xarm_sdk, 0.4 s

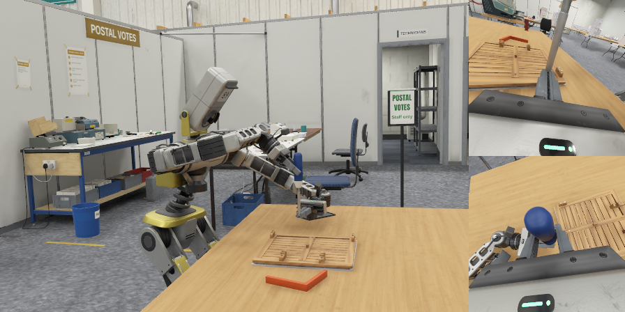R 489 48 251, 71 19 -68, 26 -97 1, 33. L 489 57 80, 0 -100 -9, -100 0 -1, 2. Base. Camera 1326 -1593 529, -56 82 -12, 83 56 -4
right.set_servo_cartesian([489.3, 47.8, 250.5, 179.5, -47.1, 15.4])
right.set_gripper_position(252)
left.set_servo_cartesian([489.1, 57.0, 80.5, -175.6, -84.6, -94.6])
left.set_gripper_position(15)
base.move(0.0, 0.0, 0.0)

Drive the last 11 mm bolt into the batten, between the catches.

right.set_servo_cartesian([489.0, 47.8, 250.3, 179.6, -46.9, 15.3])
right.set_gripper_position(182)
left.set_servo_cartesian([489.1, 57.0, 81.2, -179.3, -85.0, -90.9])
left.set_gripper_position(93)
base.move(-0.1, 0.0, 0.0)
